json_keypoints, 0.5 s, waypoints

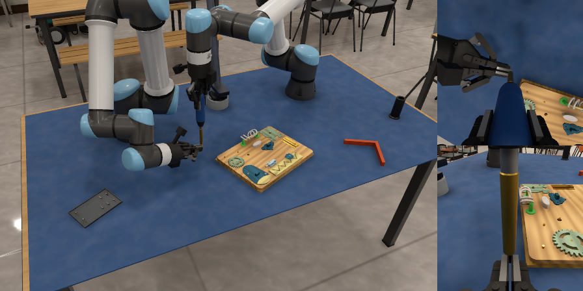R 363 -241 83, -32 88 -35, 94 34 0, 2. L 356 -219 277, 0 0 -100, -62 78 0, 32. Camera 1337 -579 925, -71 31 -63, 40 92 1
{"right": {"points": [401.7, -346.4, 124.9, 353.0, -244.6, 82.5, 373.5, -237.2, 82.6]}, "left": {"points": [356.0, -218.3, 397.0, 339.8, -198.2, 277.0, 372.0, -238.9, 277.0]}}

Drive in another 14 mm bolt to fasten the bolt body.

{"right": {"points": [401.8, -346.7, 125.1, 354.0, -244.5, 82.9, 372.8, -237.7, 83.0]}, "left": {"points": [356.3, -219.6, 396.4, 357.3, -209.7, 276.4, 354.7, -229.5, 276.4]}}
